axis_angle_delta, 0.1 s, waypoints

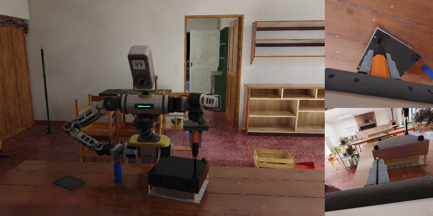R 287 -36 132, 18 98 1, 98 -18 0, 2. L 548 302 278, 0 1 -100, 2 -100 -1, 27. Base. Camera 1741 262 702, -97 -9 -21, -9 100 -1

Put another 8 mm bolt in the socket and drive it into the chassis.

right position: 0.0 0.0 0.0; rotation: -0.52 0.70 -0.49 0.4; gripper: 0.0
left position: 0.2 -0.1 0.0; rotation: -0.35 -0.78 -0.51 0.5; gripper: 0.8
base: 0.0 0.0 0.0
